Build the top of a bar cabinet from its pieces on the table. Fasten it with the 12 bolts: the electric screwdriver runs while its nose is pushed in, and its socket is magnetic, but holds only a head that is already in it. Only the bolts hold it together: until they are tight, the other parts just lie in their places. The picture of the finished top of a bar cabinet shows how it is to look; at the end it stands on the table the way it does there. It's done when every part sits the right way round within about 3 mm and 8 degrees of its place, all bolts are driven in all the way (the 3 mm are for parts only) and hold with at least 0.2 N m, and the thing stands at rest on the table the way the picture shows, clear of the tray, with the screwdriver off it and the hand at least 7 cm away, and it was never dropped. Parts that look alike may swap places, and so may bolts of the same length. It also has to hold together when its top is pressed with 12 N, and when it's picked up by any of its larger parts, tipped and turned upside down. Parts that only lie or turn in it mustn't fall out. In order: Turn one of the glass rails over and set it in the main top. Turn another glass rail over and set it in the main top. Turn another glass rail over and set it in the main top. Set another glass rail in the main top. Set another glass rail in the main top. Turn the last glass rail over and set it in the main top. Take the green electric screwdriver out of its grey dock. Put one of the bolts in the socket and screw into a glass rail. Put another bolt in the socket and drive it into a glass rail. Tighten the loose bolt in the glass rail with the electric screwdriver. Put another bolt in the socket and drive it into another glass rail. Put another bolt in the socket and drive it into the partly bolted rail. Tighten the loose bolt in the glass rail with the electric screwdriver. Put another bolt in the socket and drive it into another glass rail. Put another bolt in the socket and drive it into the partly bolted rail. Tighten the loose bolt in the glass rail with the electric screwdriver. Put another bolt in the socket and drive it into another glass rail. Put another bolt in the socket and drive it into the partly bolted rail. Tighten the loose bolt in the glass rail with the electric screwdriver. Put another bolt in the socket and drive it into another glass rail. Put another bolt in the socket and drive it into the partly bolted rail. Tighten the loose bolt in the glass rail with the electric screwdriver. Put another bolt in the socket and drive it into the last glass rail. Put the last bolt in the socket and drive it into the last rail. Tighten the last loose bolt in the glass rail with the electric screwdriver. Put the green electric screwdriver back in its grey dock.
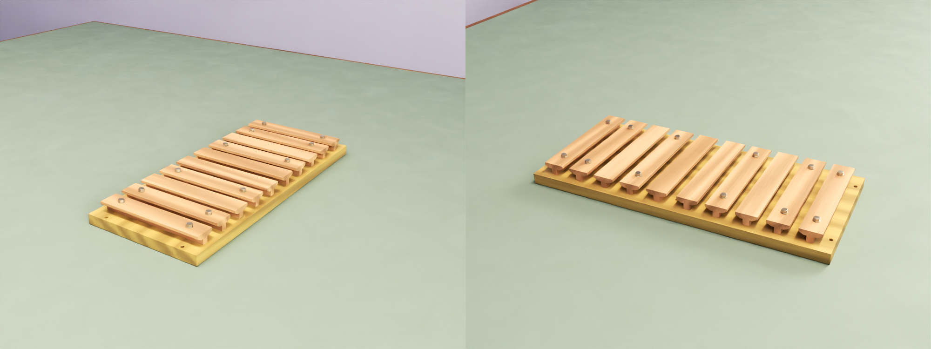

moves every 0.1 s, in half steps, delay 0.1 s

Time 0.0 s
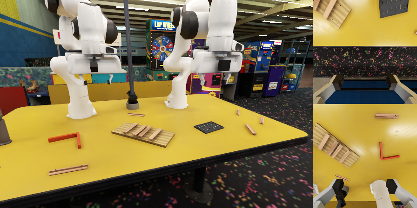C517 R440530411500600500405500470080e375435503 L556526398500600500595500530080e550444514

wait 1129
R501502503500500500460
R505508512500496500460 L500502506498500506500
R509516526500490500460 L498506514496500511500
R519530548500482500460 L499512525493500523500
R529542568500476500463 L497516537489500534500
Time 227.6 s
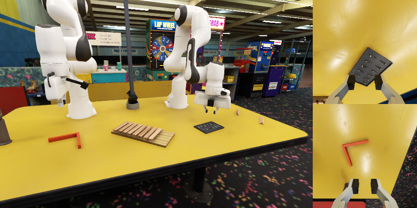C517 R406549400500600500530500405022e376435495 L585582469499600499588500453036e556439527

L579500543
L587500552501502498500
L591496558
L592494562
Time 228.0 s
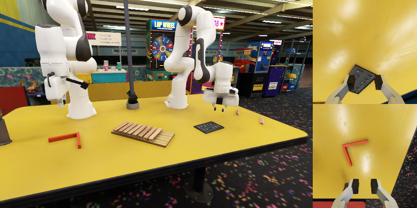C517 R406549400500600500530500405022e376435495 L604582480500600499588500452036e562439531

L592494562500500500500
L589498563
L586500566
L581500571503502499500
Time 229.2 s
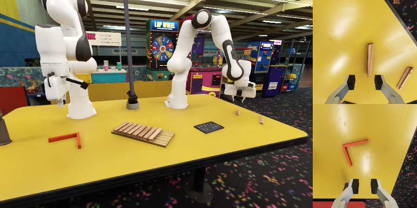C517 R406549400500600500530500405022e376435495 L654581525500600499586500449036e579444536

L536528526
L518518510
hold
L501500498
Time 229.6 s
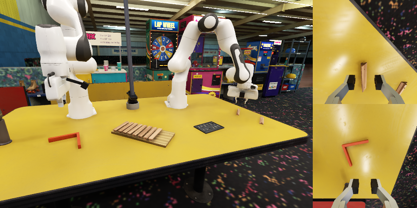C517 R406549400500600500530500405022e376435495 L663586532500600500586500449036e588449533

hold
hold
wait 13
L499506497
L497516495
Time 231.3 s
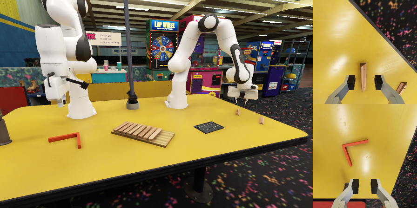C517 R406549400500600500530500405022e376435495 L663586531500600500586500449036e588449533

L492530493500502500500
L486544491
L486548491
L493544496
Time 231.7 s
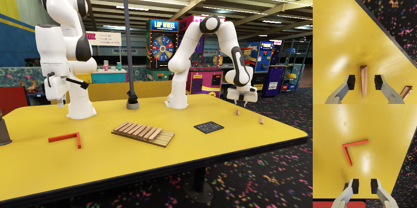C517 R406549400500600500530500405022e376435495 L661592530500600500586500449036e591451531

L500530500
L500518500
L502506501
L501502498
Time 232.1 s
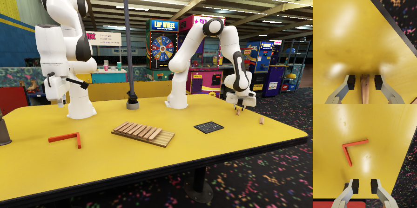C517 R406549400500600500530500405022e376435495 L660599529500600500586500449036e596456530

L500502500
L500502500
hold
hold
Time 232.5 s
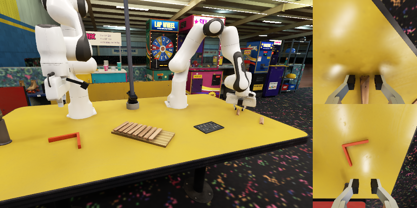C517 R406549400500600500530500405022e376435495 L660599529500600500586500449036e596456530

L500500500500500500464
hold
hold
hold
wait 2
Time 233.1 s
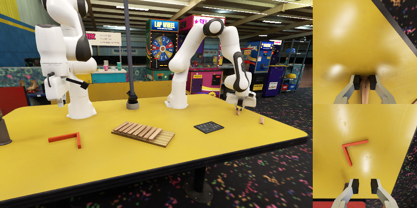C517 R406549400500600500530500405022e376435495 L660599529500600500586500449017e596456530

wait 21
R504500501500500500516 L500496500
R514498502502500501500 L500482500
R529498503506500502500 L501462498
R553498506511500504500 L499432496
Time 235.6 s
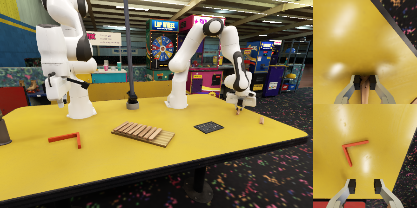C517 R407549400500600501530501405038e376435495 L660598530500600500586500449017e595455530

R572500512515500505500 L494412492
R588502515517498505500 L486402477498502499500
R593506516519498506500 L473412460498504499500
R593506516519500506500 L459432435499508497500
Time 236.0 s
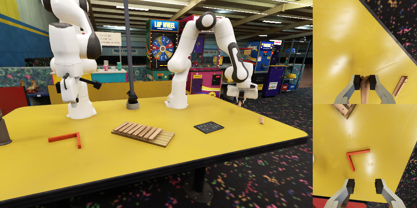C517 R421549402497599510530511405038e380435489 L659581527501600499586499448017e582445535

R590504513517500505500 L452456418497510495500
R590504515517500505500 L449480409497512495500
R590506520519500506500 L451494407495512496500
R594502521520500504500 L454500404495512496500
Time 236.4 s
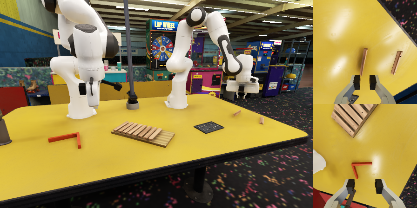C517 R443550406491596525529527408038e389439476 L648571509505600497581494442016e569439539

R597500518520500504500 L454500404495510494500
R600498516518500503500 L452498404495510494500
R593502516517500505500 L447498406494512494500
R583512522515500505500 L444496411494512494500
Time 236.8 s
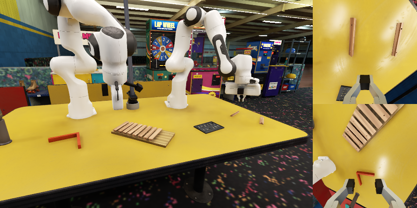C517 R461550410488592537527539412038e396443468 L640571491508599494577490437000e567439536

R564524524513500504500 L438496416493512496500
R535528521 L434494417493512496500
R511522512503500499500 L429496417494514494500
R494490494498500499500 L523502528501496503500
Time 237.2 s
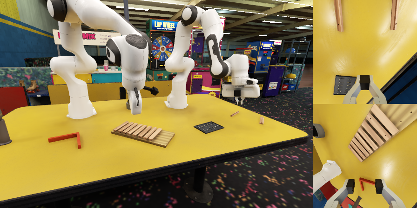C517 R475554414485588545526548416038e403450460 L627570473512599489571484432000e564439533

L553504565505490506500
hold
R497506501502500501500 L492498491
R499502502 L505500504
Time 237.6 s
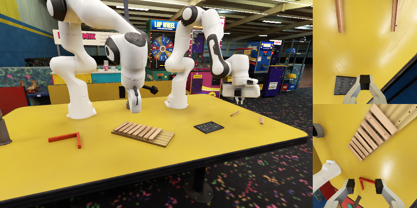C517 R474552413485588544526547415038e403449461 L629570476511599489572485432000e564439533

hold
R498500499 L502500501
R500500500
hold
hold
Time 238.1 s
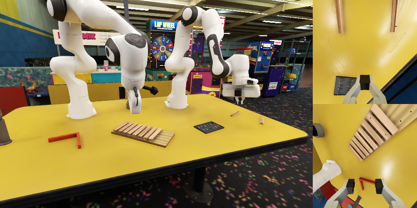C517 R474553414485588545526547416038e403449461 L630570476511599490572485433000e564439533

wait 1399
L501502504500500500536
L506504514
L516508530501502503500
L532512554505504506500
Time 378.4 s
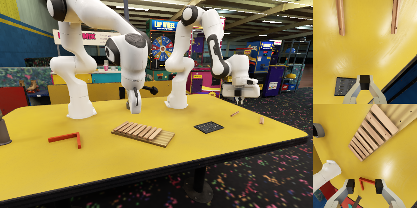C517 R474553414485588545526547416038e403449461 L631571479510599490572486432000e565439533

L543516576506506506500
L552520587508506507500
L556526591508504507500
L558528591508504507500
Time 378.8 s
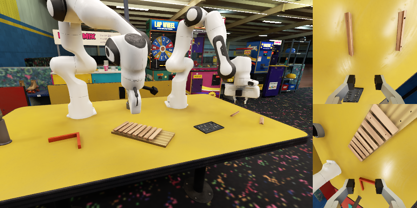C517 R474553414485588545526547416038e403449461 L640574494506600494570492429036e568440534

L554532588508504507500
L547538579506504506500
L536544568505502504500
L526538550
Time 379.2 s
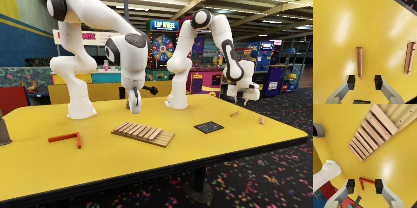C517 R474553414485588545526547416038e403449461 L652583514500600500567500426036e580445532

L520528531
L510514516
hold
hold
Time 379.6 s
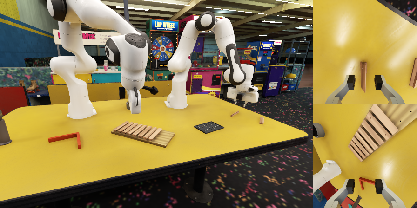C517 R474553414485588545526547416038e403449461 L654587518500600500568500426036e584447531

hold
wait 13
L500504500
L499512502
L497526503
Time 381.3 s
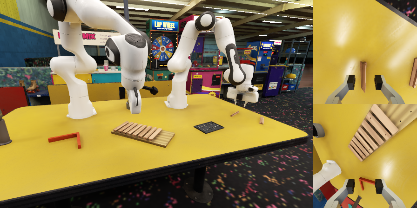C517 R474553414485588545526547416038e403449461 L654587518501600500568500426036e584447531

L493540502
L493550502
L496546501
L499532502
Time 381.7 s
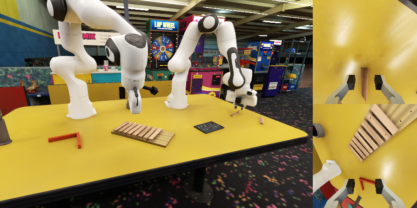C517 R474553414485588545526547416038e403449461 L653594518500600500567500426036e590451529

L500516500
L500508500
hold
hold
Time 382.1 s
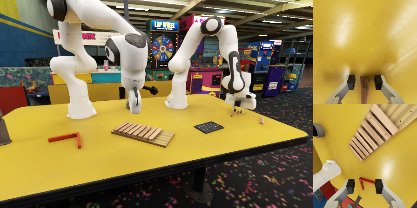C517 R474553414485588545526547416038e403449461 L653599518501600500568500426036e593454528

L498502499
L498502499500500500464
hold
hold
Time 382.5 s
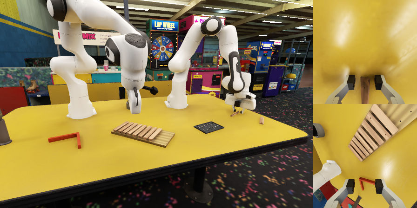C517 R474553414485588545526547416038e403449461 L653600518501600500568500426034e593454528

hold
hold
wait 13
R499500502496500499500 L499488502
R498500506489500496500 L499472502
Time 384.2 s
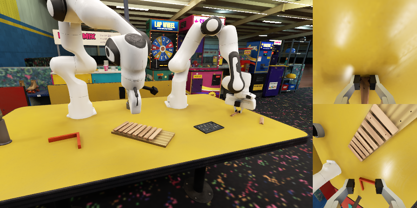C517 R474553414485588545526547416038e403449461 L653600518501600500568500426017e593454528

R498498512475500492500 L502444501
R499498518464500489500 L501420498
R497496524455500484500 L489404488502502501500
R495496524450498485500 L469406478503504503500
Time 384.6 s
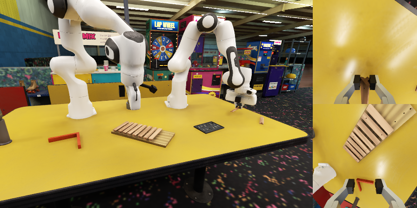C517 R473553416489595530528532409038e399444468 L653589518501600500567499426017e585448531

R495494524448498484500 L445422466505504506500
R496494526448500484500 L426446456506506506500
R494492525447500483500 L413470448506508506500
R496494526448498484500 L413488444506510506500
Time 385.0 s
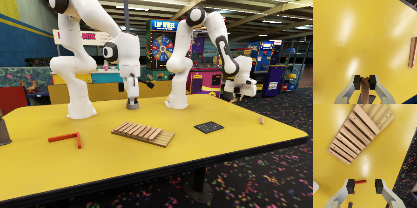C517 R472552421502599489529489405038e390437486 L640572510498600504565504424017e566438542

R498502518457498484500 L418496447506508506500
R501512511464498487500 L425498452506508506500
R499518502474500490500 L428496455505506506500
R502522494485498495500 L419494450506508506500
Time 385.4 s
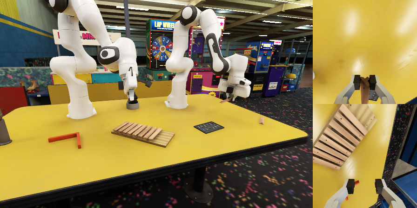C517 R472552425512590459528457414038e389436488 L623571500495599509560510421017e560436544

R502522488494498498500 L410492445506508506500
R501514490 L406492444506508506500
L406494446508508509500
R500500500 L406498446508508509500
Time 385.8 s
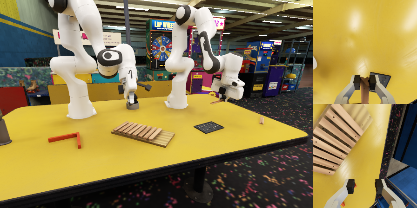C517 R472556423514588455527453416038e390437485 L607569490492599513556515419017e555435544

L404498445506508506500
L404498445506510506500
L406496444508510507500
L408494444508508507500
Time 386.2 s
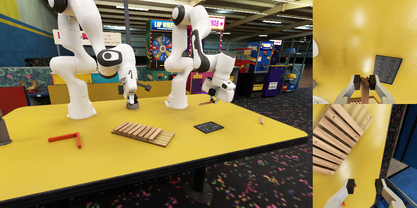C517 R472556423514588455527453416038e390437485 L584569477489597521549523416017e552436541

L410492445506508506500
L415492442506508506500
L416496439508508507500
L411498437508508507500
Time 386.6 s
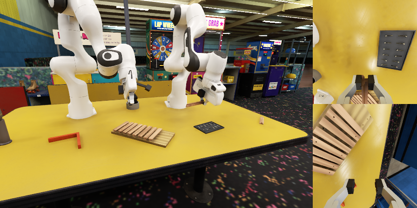C517 R472556423514588455527453416038e390437485 L568567467488596526544529415011e550436536

L404500439507508504500
L405498443507508504500
L408496446509508505500
L408492444508508507500
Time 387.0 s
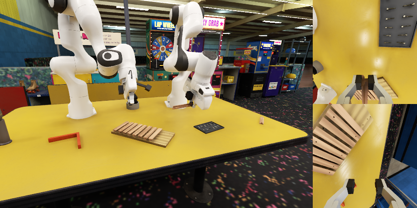C517 R472556423514588455527453416038e390437485 L546567453487593534537537415011e548440523

L405492443507508504500
L403494441507508504500
L403498441507508504500
L406500446507506504500
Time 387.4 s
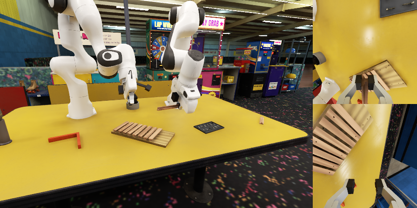C517 R472556423514588455527453416038e390437485 L526565441486590541531543415011e546445512

L407500455505506504500
L417498464503504503500
L429496472
L450498480
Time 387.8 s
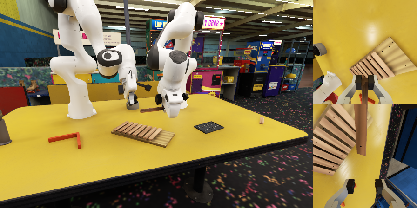C517 R472556423514588455527453416038e390437485 L508565432486588545527547416011e542451503

L464500487
L485500493500500500500
L494500498
hold
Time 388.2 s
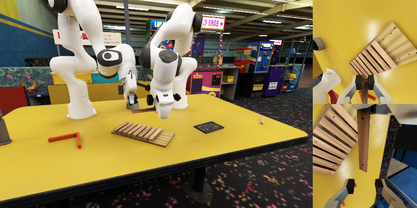C517 R472556423514588455527453416038e390437485 L501564429486588545527547416011e541453501

hold
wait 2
R500496500496500499500 L500496500504500501500
R501490503489502496500 L502490501511500504500
R500480506479502493500 L501480503523500507500
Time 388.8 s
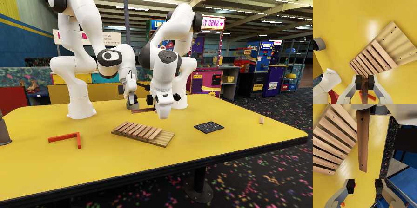C517 R472555423515587453527451417038e390437486 L501564429486587547527549417011e541453500

R497470510468500490500 L501468503534500511500
R495470509468500490500 L499466502534500511500
R498478506475500492500 L500474500527500508500
R501488503486500498500 L498484499517500505500
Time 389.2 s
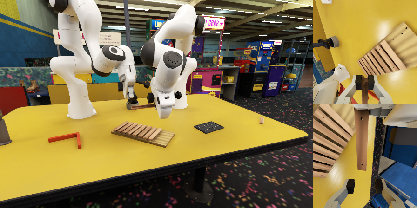C517 R472550425520575437523434428038e387436491 L501559430481576562524565428011e543458495

R502496501494500500500 L500494500
hold
hold
hold
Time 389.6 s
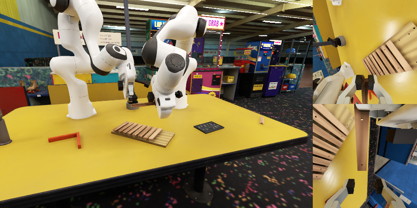C517 R472549425521571432522429433038e387436493 L501557430479571567522571433011e544460493

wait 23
R500502500
R500512494
R502522488
R503530482
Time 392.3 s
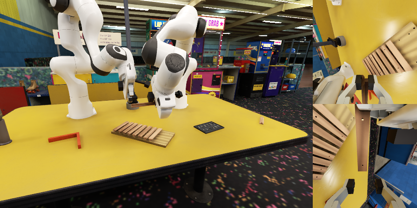C517 R472549425521571432522429433038e388436492 L501557430479571567522571433011e544460493

R504532480
R504526480
R504516487
hold
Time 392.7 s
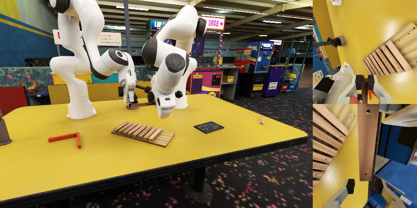C517 R473556420521571432522429433038e392438483 L501557430479571567522571433011e544460493

hold
hold
R500500500500500500462
hold
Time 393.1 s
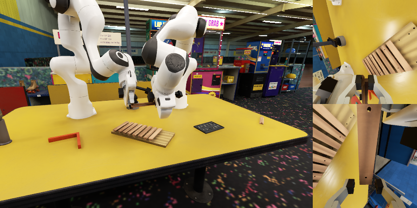C517 R473556420521571432522429433038e392438483 L501557430479571567522571433011e544460493

hold
hold
hold
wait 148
L500500500500500500525
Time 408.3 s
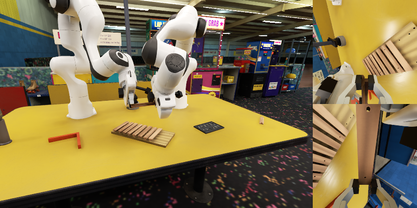C517 R473556420521571432522429433020e392438483 L501557430479571567522571433011e544460493

hold
hold
hold
R498500499 L504500501
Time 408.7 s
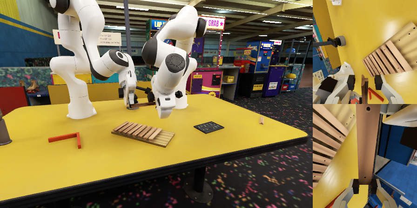C517 R473556420521571432522429433020e392438483 L501557430479571567522571433036e544460493

R489500496 L515500505
R481500494503504499500 L534500511
R490504497508520500500 L561498521
R508512502512536502500 L585498530498498499486
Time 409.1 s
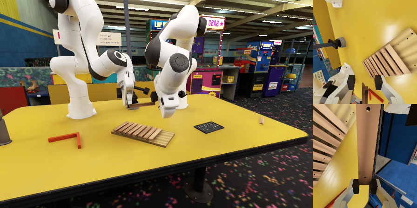C517 R471556419519572433519430431020e392438484 L506557432479571567522571433036e545459494

R526518512516546503500 L597502532494494498500
R535518515516550503500 L599510531490492497500
R538514518516552501500 L597514530487490496500
R537512516517552499500 L597514530487488494500
